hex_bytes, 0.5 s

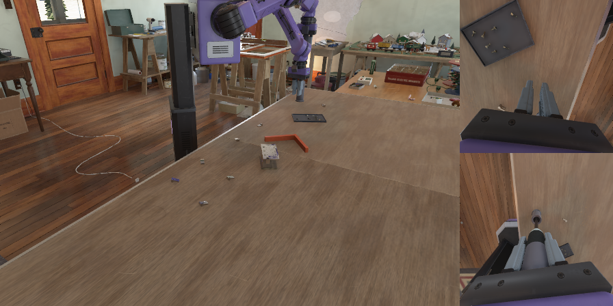R 383 251 1696, 0 100 0, 92 0 -39, 34. L 330 432 1535, 0 100 -1, -80 0 60, 16. Base. Camera 524, 0 45 89, 100 0 0

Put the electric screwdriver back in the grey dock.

80480AB77800800800BD8800800800800800800D32800800800
